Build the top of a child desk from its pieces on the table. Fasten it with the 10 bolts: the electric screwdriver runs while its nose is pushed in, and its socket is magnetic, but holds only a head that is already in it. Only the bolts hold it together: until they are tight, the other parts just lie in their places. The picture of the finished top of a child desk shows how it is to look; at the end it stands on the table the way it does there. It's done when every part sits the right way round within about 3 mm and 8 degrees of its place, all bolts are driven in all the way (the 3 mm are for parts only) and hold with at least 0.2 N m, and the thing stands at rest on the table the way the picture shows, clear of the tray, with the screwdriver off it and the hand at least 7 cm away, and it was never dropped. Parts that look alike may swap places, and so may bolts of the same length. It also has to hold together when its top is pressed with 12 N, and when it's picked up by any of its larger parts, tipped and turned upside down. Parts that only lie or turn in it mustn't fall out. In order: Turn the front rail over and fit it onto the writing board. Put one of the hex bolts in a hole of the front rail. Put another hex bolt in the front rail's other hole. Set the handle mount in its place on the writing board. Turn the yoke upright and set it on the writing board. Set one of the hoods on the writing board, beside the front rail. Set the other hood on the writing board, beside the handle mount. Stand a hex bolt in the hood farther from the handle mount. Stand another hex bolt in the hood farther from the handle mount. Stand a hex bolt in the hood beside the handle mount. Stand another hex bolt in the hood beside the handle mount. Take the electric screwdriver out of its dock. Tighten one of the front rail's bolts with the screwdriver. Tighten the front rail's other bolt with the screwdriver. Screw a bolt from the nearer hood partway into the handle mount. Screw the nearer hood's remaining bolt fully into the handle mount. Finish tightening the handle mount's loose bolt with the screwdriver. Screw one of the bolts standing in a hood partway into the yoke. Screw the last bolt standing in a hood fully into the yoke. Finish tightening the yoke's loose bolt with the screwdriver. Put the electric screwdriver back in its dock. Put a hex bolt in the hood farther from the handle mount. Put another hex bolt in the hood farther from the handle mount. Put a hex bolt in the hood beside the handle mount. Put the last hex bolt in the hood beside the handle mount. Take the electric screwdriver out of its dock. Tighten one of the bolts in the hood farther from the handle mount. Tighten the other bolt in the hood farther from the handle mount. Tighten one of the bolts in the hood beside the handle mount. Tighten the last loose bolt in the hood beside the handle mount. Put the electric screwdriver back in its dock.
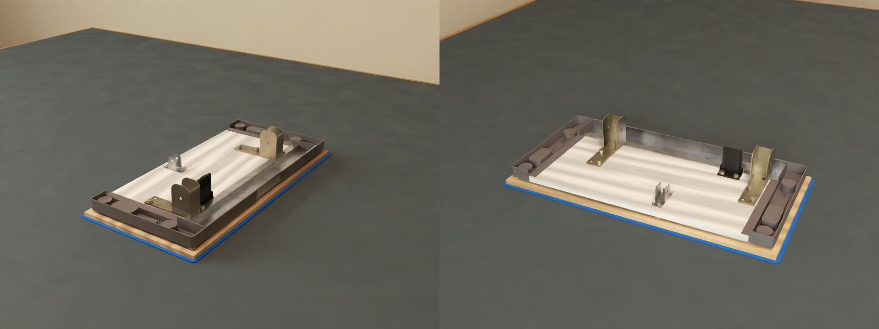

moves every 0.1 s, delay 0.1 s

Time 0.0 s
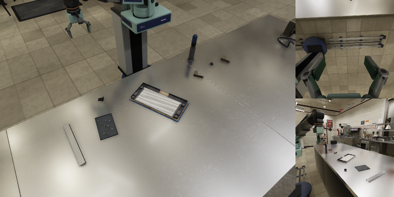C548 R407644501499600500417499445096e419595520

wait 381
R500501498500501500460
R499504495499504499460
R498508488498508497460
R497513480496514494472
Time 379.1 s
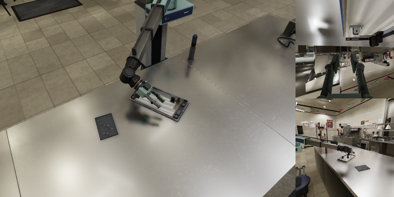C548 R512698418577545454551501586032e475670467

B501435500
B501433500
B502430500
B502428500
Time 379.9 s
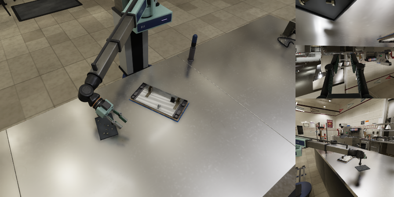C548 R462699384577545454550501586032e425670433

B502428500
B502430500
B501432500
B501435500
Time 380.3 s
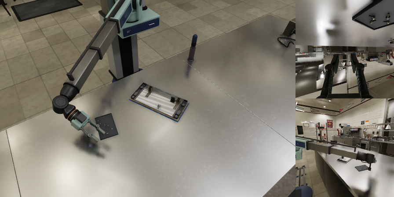C548 R437698367577545454550501586032e400670416

B501439500
B501443500
B501448500
B501453500
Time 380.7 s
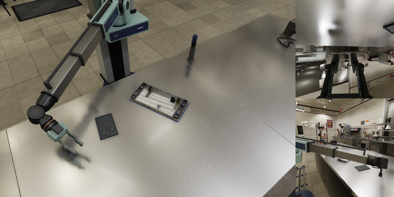C548 R414699351577545454550501586032e379670402

B501458501
B500464501
B500470500
B501476500
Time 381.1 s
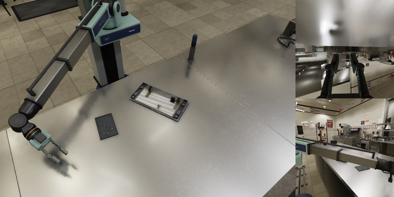C548 R403698344577545455550501586032e366670394

B501483500
B500490500
hold
hold
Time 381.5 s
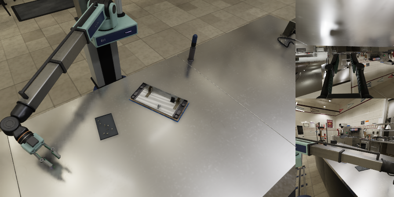C548 R399698341577545455550501586032e362670391

hold
hold
hold
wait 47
R500500500499500501479
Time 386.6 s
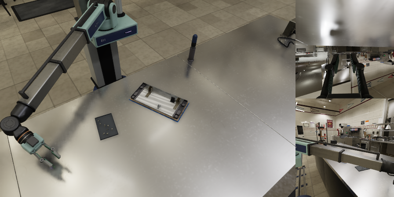C548 R399698341577545454550501586032e362670391

R502501502498498504500
R504501504495496508500
R508502508492493515500
R511503511488490521500
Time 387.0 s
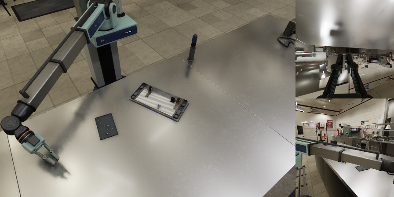C548 R400699342575549455546509588011e364668392

R514504515484486529500
R517505517481482534500
R518505519480478538500
R519505520479475540500
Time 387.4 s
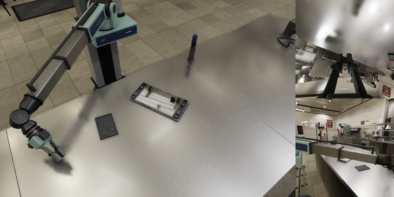C548 R406700347563565457520540589011e376661396

R520505520480473540500
R519505521481471540500
R519505521483470540500
R519505521485468540500
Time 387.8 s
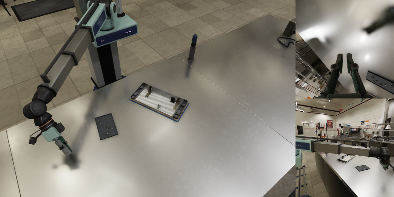C548 R412702355542580457468557576011e392655404

R519505520486467540500
R519505519488466539500
R519505520489465539500
R518504520491465539500
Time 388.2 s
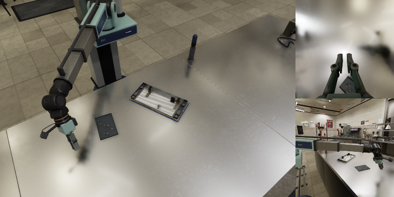C548 R419704361520588457420540545011e409653411

R519504520492464539500
R519504519493464539500
R519503519495464538500
R519503518497464538500
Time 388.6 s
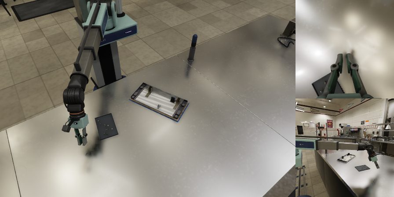C548 R425705368498588453400500503011e425654420

R518503519498464539500
R518503518499464539500
R518503519500465539500
R518503518502465538500
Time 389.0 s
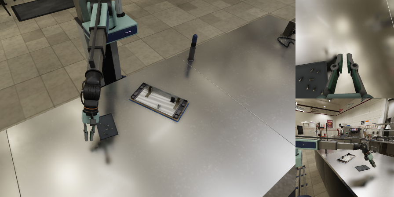C548 R431706375480582446418457464011e439657429

R518503518503466538500
R517503517504466539500
R517504518504467539500
R518503517505468539500
